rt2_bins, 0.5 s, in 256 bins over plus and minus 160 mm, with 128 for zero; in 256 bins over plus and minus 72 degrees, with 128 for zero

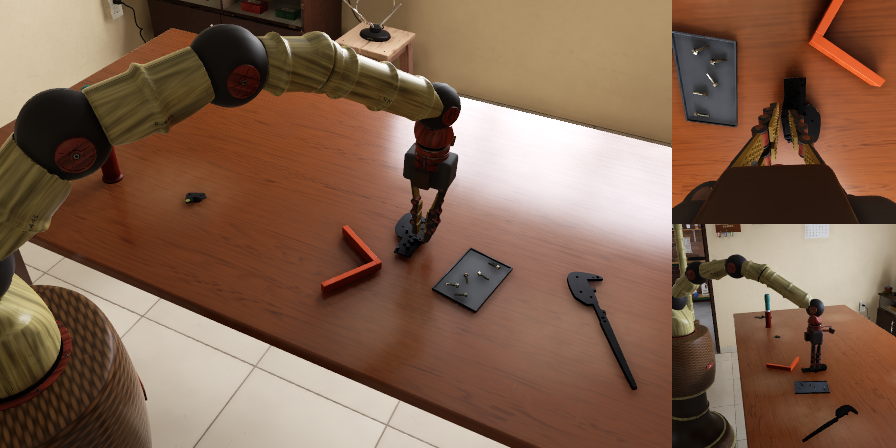R 811 -25 47, 0 0 -100, -49 87 0, 16. Base. Camera 123 -770 901, 41 64 -65, 84 -54 0

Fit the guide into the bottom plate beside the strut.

0 134 136 132 128 128 174 136 128 128 128
